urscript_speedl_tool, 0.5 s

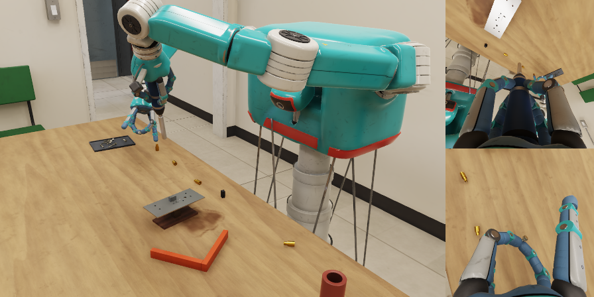R -255 446 1194, -1 82 -57, -89 24 38, 0, tips 0 -5 111, 85 0 118, 0 7 112, -75 0 122. L -153 244 908, 1 87 49, -83 28 -48, 24, tips 0 17 122, 19 0 122, 0 -20 122, -19 0 122. Base. Camera 1315, 0 38 92, 100 -1 0

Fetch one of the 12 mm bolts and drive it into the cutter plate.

speedl(in_tool([0.065, -0.132, 0.080, 0.15, 0.39, -0.20]), a=5) # right
rq_move(255) # right
set_thumb([0.000, 0.000, 0.000]) # right
set_index([0.000, 0.000, 0.000]) # right
set_middle([0.000, 0.000, 0.000]) # right
set_ring([0.000, 0.000, 0.000]) # right
speedl(in_tool([0.000, 0.000, 0.000, 0.00, 0.00, 0.00]), a=5) # left
rq_move(237) # left
set_thumb([0.000, 0.000, 0.000]) # left
set_index([0.000, 0.000, 0.000]) # left
set_middle([0.000, 0.000, 0.000]) # left
set_ring([0.000, 0.000, 0.000]) # left
set_base([0.000, 0.000, 0.000])
